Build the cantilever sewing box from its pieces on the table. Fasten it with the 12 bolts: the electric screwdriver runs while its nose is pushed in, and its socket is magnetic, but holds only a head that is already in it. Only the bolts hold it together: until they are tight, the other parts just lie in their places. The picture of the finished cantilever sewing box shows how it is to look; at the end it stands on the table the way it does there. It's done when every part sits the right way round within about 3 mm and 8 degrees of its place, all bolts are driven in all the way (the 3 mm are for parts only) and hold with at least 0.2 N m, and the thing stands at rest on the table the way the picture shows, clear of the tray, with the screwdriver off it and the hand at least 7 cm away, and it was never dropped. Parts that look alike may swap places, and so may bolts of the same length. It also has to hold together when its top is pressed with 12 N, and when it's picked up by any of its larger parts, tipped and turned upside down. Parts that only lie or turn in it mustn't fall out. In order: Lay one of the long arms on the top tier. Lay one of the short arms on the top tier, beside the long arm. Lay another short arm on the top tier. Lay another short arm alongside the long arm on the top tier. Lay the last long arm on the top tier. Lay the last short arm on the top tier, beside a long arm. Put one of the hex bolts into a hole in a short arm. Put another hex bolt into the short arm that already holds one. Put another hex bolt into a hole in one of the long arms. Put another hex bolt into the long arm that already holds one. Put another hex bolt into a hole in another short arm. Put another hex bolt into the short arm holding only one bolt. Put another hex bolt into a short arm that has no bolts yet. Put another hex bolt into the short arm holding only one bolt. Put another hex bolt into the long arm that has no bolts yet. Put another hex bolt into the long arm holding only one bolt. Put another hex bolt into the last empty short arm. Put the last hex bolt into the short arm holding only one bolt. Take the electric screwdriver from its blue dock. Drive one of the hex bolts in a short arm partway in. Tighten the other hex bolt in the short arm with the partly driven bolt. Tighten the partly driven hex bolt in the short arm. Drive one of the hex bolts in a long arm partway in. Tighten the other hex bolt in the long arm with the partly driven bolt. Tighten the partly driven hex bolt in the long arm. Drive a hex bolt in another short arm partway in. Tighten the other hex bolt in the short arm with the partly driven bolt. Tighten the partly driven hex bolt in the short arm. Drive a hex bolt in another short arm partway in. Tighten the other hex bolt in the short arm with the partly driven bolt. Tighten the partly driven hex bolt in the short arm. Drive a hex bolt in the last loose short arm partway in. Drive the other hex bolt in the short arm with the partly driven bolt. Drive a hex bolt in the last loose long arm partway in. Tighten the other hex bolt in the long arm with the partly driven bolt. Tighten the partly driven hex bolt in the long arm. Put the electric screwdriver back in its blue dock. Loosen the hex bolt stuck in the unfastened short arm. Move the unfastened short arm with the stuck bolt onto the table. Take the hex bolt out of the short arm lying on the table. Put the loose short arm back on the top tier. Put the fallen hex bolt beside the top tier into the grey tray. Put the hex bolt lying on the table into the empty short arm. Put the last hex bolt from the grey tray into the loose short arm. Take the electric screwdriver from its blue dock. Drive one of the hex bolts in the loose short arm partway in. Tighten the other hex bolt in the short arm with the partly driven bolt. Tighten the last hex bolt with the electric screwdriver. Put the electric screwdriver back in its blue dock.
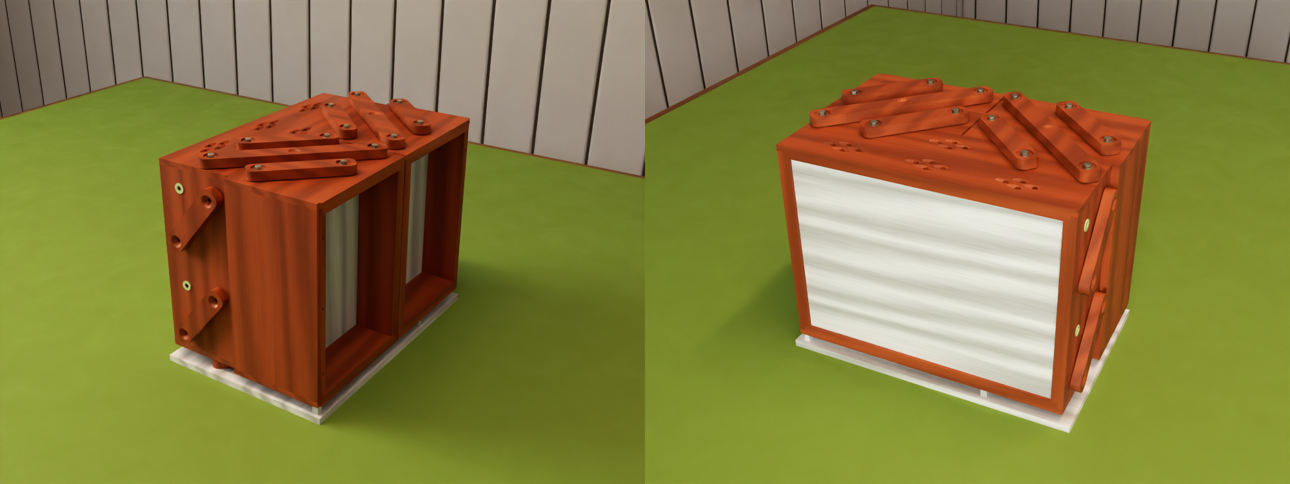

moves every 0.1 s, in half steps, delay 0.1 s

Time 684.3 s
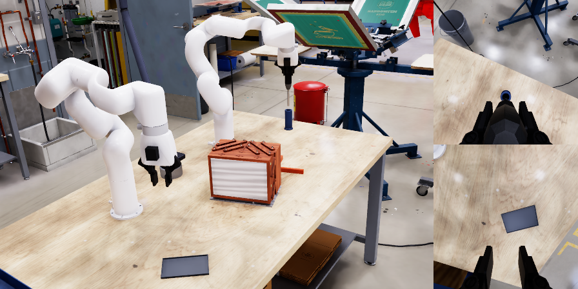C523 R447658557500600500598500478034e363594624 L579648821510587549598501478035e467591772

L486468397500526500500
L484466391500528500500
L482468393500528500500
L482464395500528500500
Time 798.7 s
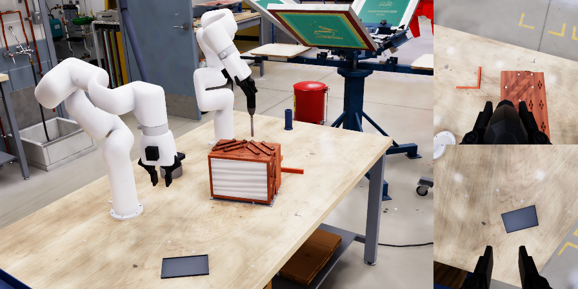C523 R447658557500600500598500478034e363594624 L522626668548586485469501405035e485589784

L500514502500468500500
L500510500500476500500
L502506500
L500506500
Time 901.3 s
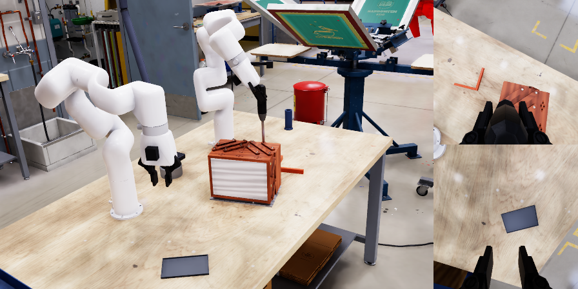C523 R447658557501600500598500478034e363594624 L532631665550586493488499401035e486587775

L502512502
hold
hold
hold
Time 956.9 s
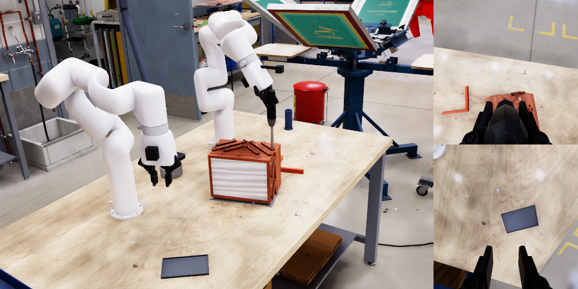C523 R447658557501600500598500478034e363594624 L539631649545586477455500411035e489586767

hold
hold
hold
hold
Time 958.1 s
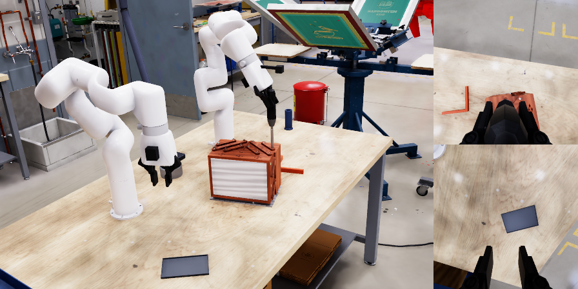C523 R447658557501600500598500478034e363594624 L539631649545586477455500411035e489586767

hold
hold
hold
hold
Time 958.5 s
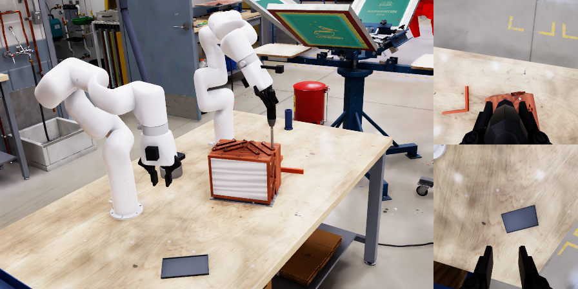C523 R447658557501600500598500478034e363594624 L539631649545586477455500411035e489586767

hold
hold
hold
hold
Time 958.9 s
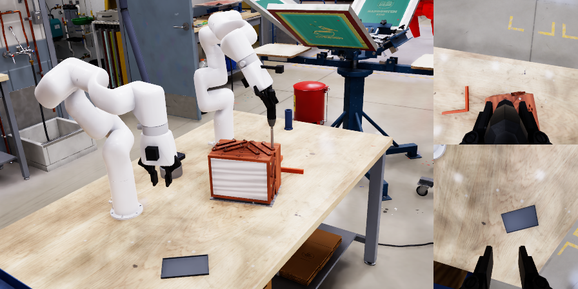C523 R447658557501600500598500478034e363594624 L539631649545586477455500411035e489586767

L500502500
L500510502
L501516506
L503516506
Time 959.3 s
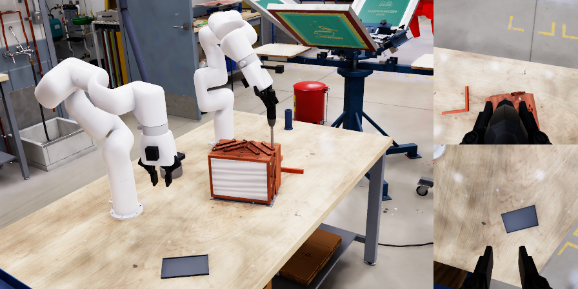C523 R447658557501600500598500478034e363594624 L539632649545586477455500411035e489586767

L502516504
hold
hold
hold
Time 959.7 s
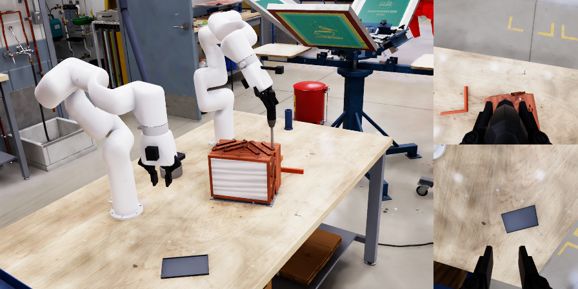C523 R447658557501600500598500478034e363594624 L539632649545586476455499411035e489587768

hold
hold
hold
hold
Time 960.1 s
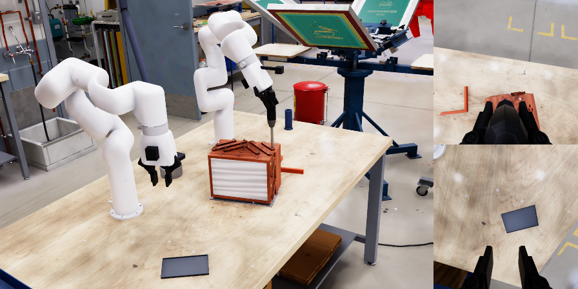C523 R447658557501600500598500478034e363594624 L539632649545586476455499411035e489587768

L502512502
L502506500
L502500500
L502498498
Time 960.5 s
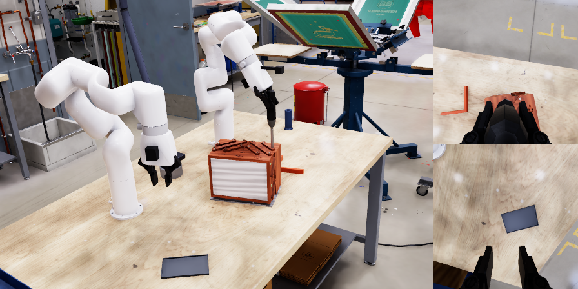C523 R447658557501600500598500478034e363594624 L539632649545586477455499411035e489587768

L502498498
L502498498
hold
hold
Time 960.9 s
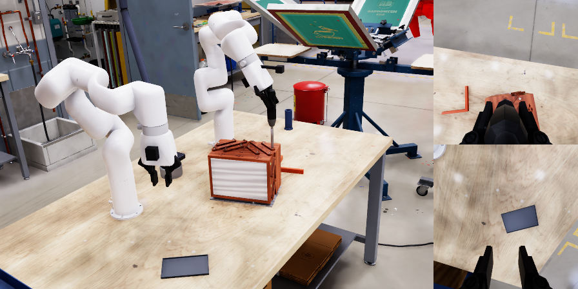C523 R447658557501600500598500478034e363594624 L539631649545586477455500411035e489586767

hold
hold
hold
hold
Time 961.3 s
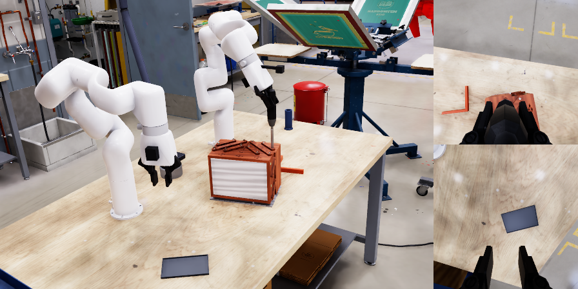C523 R447658557501600500598500478034e363594624 L539631649545587477455500411035e489586767

hold
hold
L500494500
L500482500
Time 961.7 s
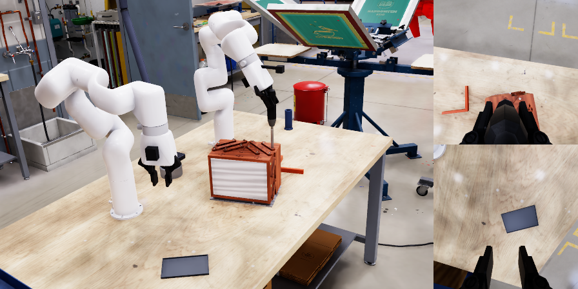C523 R447658557501600500598500478034e363594624 L539631649545587477455500411035e489586767

L494470503
L482460506
L457468514
L430482523
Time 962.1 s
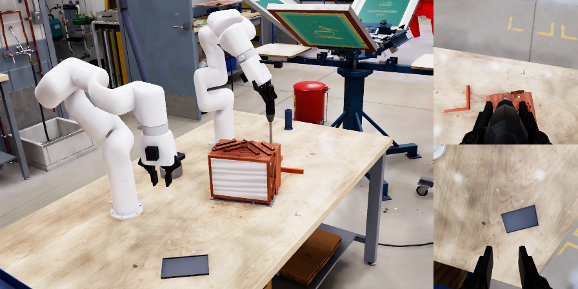C523 R447658557500600500598500478034e363594624 L537626650545586477455500411035e489587768

L409486531
L397492534
L409496533
L426496527
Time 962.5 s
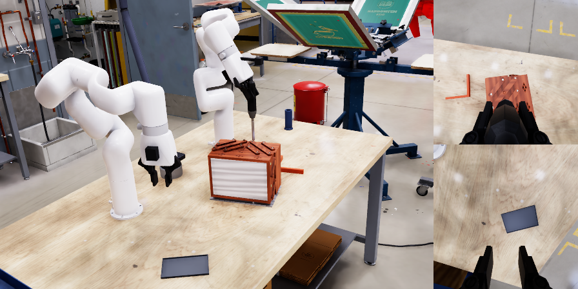C523 R447658557501600500598500478034e363594624 L519624656545586477455500411035e485587775

L451498517
L481498508
hold
hold
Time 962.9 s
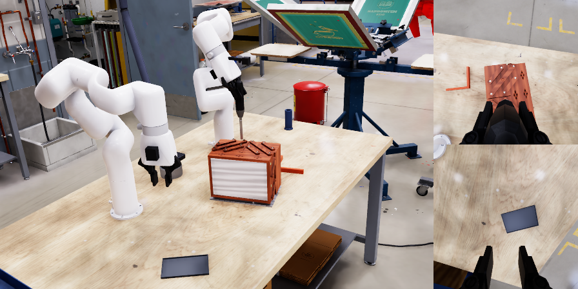C523 R447658557500600500598500478034e363594624 L511624659545586477455500411035e483588779

hold
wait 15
L498500500
L498506502
L496512502
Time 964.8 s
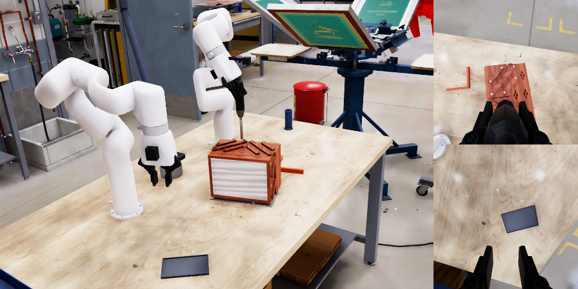C523 R447658557501600500598500478034e363594624 L511624659545586478455500411035e483588779

L496516504
L498514502
L498512502
L500510502
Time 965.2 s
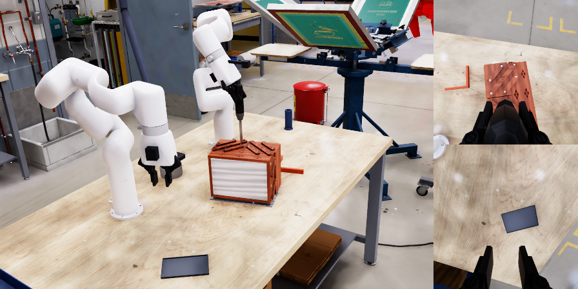C523 R447658557501600500598500478034e363594624 L510628659545586478455500411035e483589780

L500506500
L500506500
L500506500
hold
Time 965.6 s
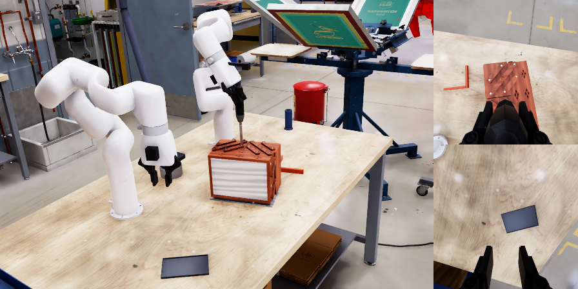C523 R447658557501600500598500478034e363594624 L510629659545586477455500411035e483589780

L500506500
hold
hold
hold
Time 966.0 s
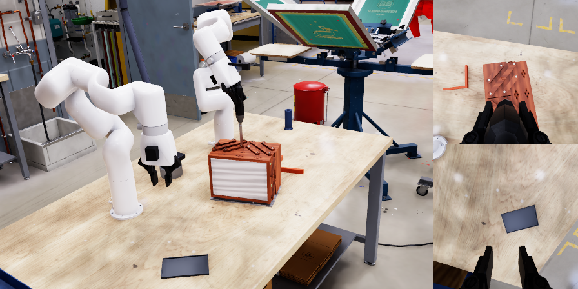C523 R447658557501600500598500478034e363594624 L510629659545586477455500411035e483589780

L500504502
hold
hold
hold
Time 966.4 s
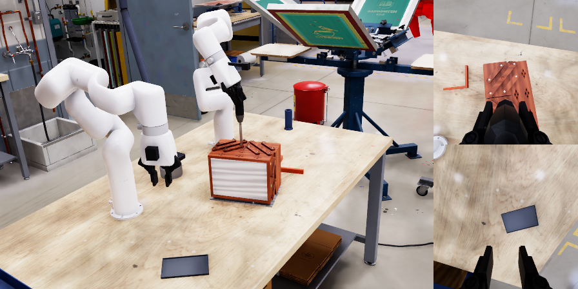C523 R447658557501600500598500478034e363594624 L510629660545586477455500411035e483589780

L502502500
L502500500500500500500
hold
hold
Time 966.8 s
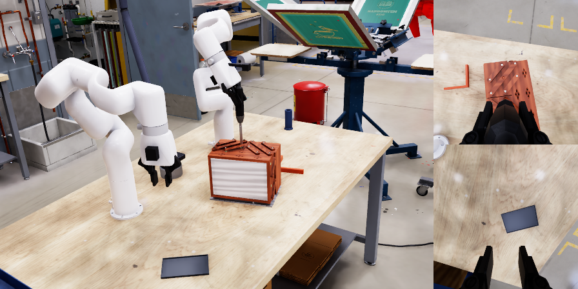C523 R447658557501600500598500478034e363594624 L510630660545587478455501411035e483589780

L500498498
L500500498
hold
hold
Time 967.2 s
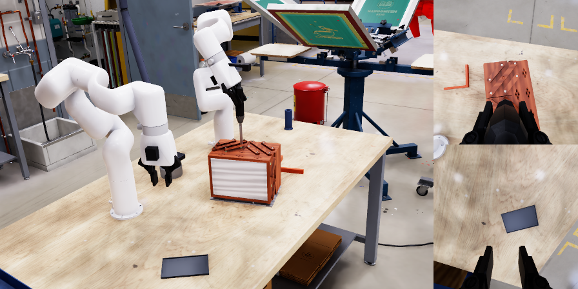C523 R447658557501600500598500478034e363594624 L510630660545587478455501411035e483589780

hold
hold
hold
hold
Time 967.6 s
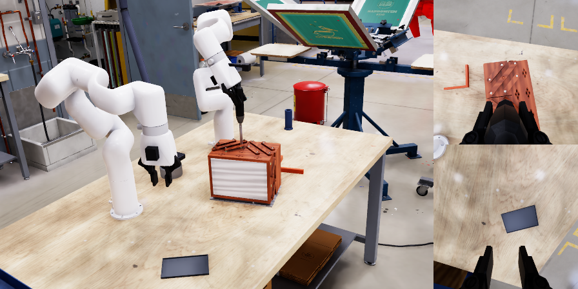C523 R447658557501600500598500478034e363594624 L510630660545587478455501411035e483589780

L498500500
L496500500
L494502501
L496504500
L498506500
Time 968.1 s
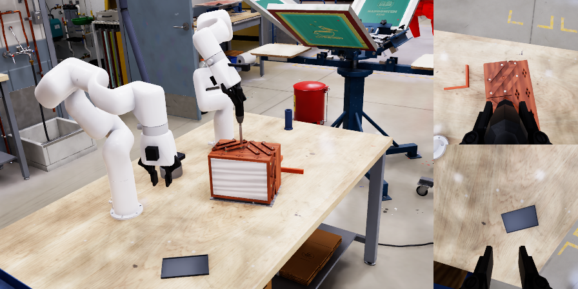C523 R447658557501600500598500478034e363594624 L510630660545586478455501411035e483589780

L500510502
L500514502
L500514502
hold
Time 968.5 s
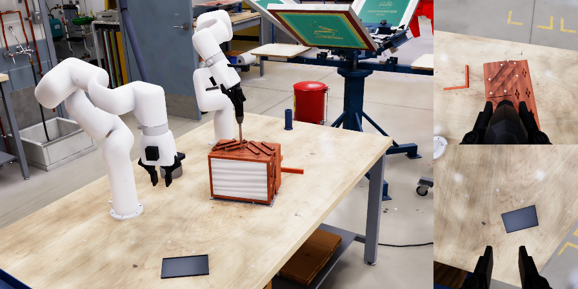C523 R447658557501600500598500478034e363594624 L510631660546586477455501411035e483589781

L500512502
hold
hold
L500512500
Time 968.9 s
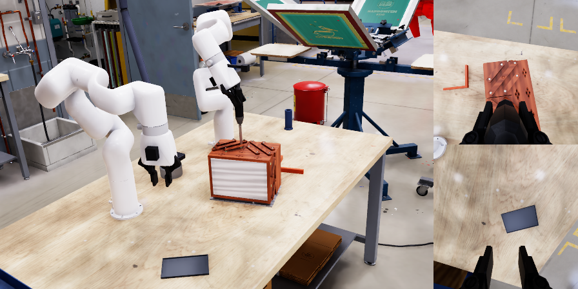C523 R447658557501600500598500478034e363594624 L510631660546586477455500411035e483589781

hold
hold
hold
hold
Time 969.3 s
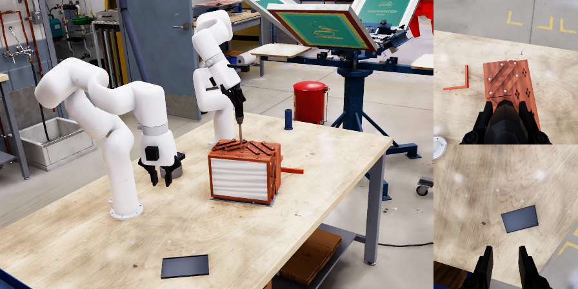C523 R447658557501600500598500478034e363594624 L510631660546586477455501411035e483589781

hold
L500510500
L500504500
L500500498
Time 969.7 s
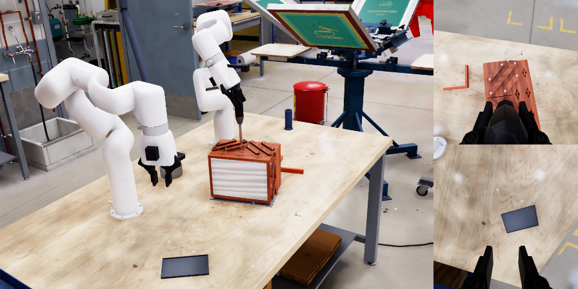C523 R447658557501600500598500478034e363594624 L510631660546586477455501411035e483589781

L502500498
hold
L500502500
hold
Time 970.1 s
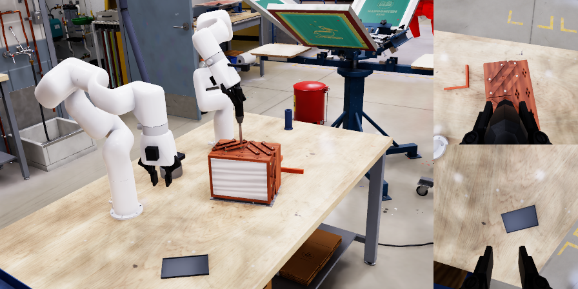C523 R447658557501600500598500478034e363594624 L510630660545586478455501411035e483589780

hold
hold
hold
hold
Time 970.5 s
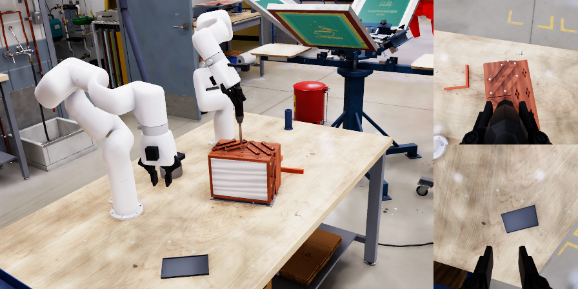C523 R447658557501600500598500478034e363594624 L510630660546586478455501411035e483589780

L500502498
L502498498
L502496496
L500498498
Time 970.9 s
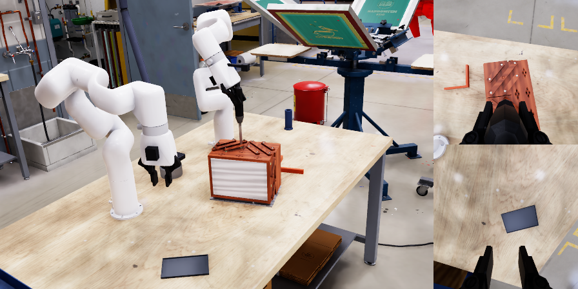C523 R447658557501600500598500478034e363594624 L510630660545586478455501411035e483589780

hold
L500500500
hold
hold
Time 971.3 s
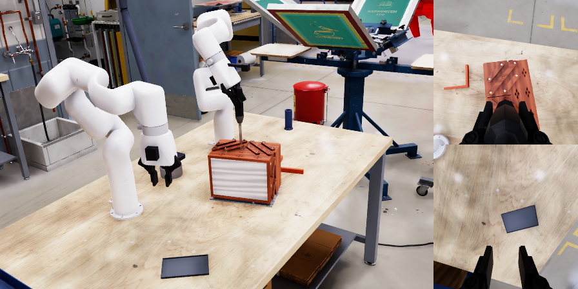C523 R447658557501600500598500478034e363594624 L510630659545587478455501411035e483588779

hold
hold
hold
Le508500501
hold
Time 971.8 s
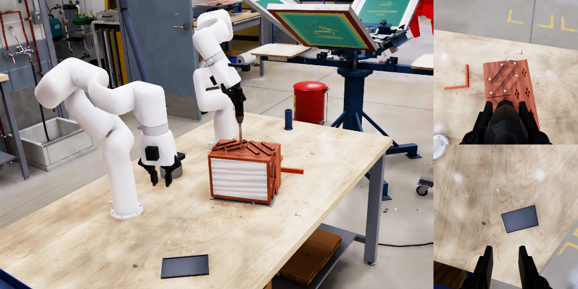C523 R447658557501600500598500478034e363594624 L510630659545587478455501411035e483588779

hold
L500502500
L500502500
hold
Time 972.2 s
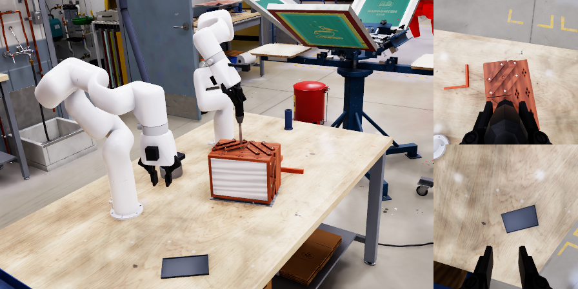C523 R447658557501600500598500478034e363594624 L510630659545587478455501411035e484588780

L502502498
L500502496
hold
L496502498
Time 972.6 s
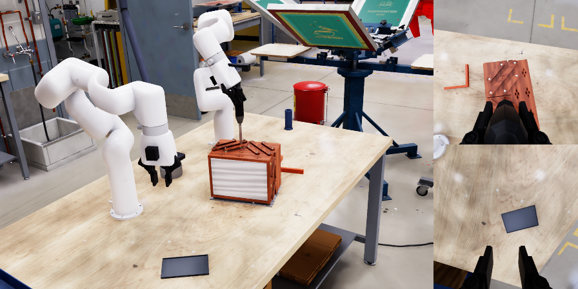C523 R447658557501600500598500478034e363594624 L510630659545587479455501411035e484588779

hold
L496500500
L498500502
hold
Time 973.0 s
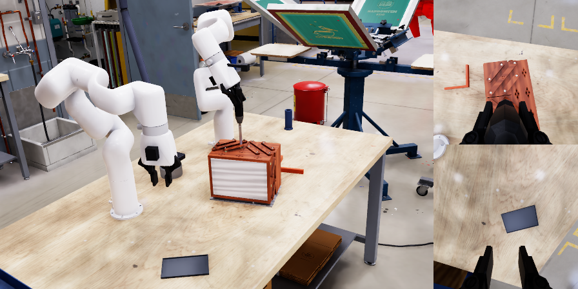C523 R447658557501600500598500478034e363594624 L509630659545586478455502411035e484588779

L502500502
hold
L502500500
L502500498
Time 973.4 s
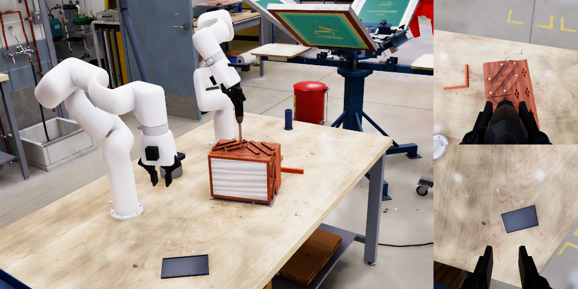C523 R447658557501600500598500478034e363594624 L510630660545587478455501411035e484588780

hold
L500500498
hold
hold
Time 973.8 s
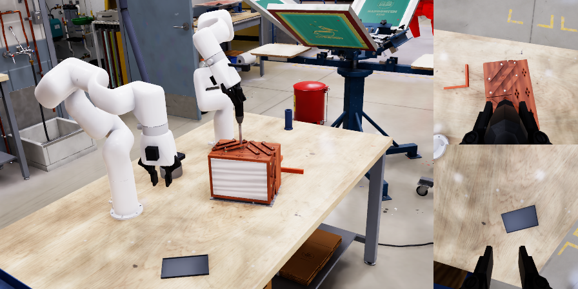C523 R447658557501600500598500478034e363594624 L510630659545587478455501411035e484588780

hold
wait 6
L500502500
L500504502
L500506502
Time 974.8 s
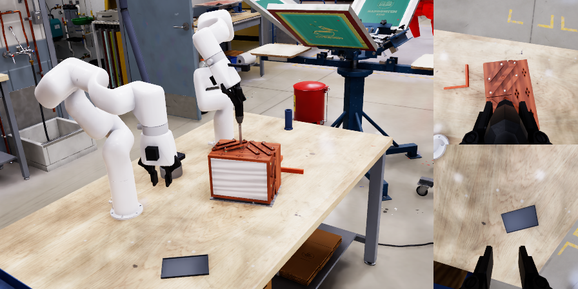C523 R447658557501600500598500478034e363594624 L510630659545587478455501411035e484588779

L500510502
L500514502
L500514502
L502514502
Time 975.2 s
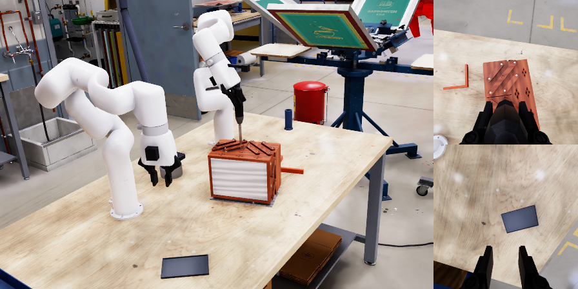C523 R447658557501600500598500478034e363594624 L510631660545586478455500411035e484589780

hold
hold
hold
L500512500
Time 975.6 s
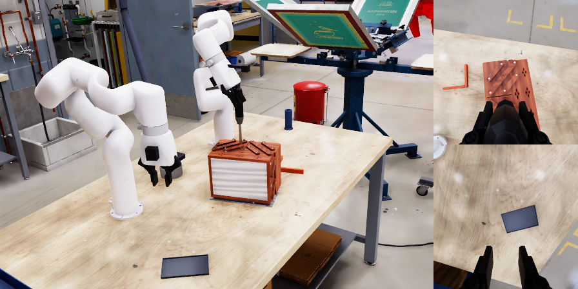C523 R447658557501600500598500478034e363594624 L510631660545586477455500411035e484589781

hold
L500514500
hold
hold
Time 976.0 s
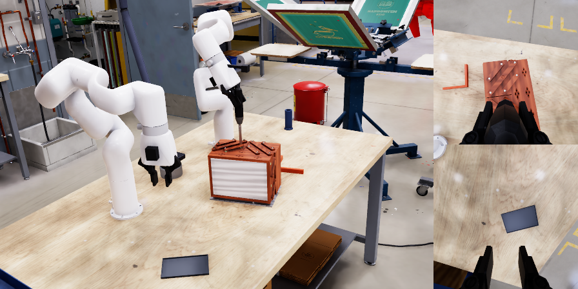C523 R447658557501600500598500478034e363594624 L510631660545586477455500411035e484589780

hold
hold
L502508500
L502502498
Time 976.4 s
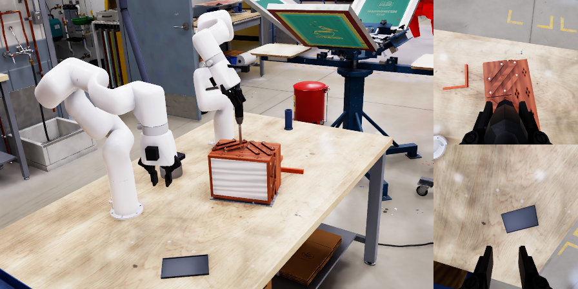C523 R447658557501600500598500478034e363594624 L510631660545586477455501411035e484589780

L502500498
L502502498
hold
hold
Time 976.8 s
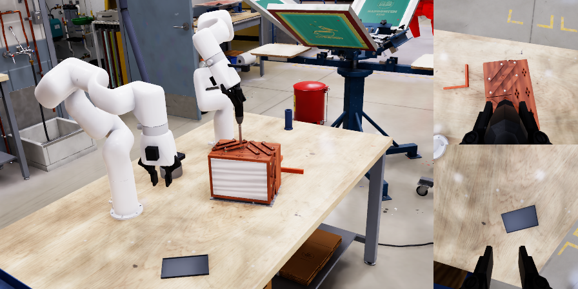C523 R447658557501600500598500478034e363594624 L510631660545587478455501411035e484588780

hold
hold
hold
hold
